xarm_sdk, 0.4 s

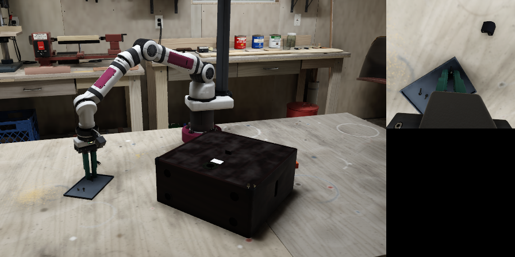R 250 -455 16, -6 -3 -100, -40 92 0, 11. Camera 1333 -389 553, -91 24 -34, 26 97 0
arm.set_servo_cartesian([250.4, -454.8, 15.5, -179.9, -3.8, -156.4])
arm.set_gripper_position(115)

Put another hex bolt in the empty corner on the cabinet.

arm.set_gripper_position(0)
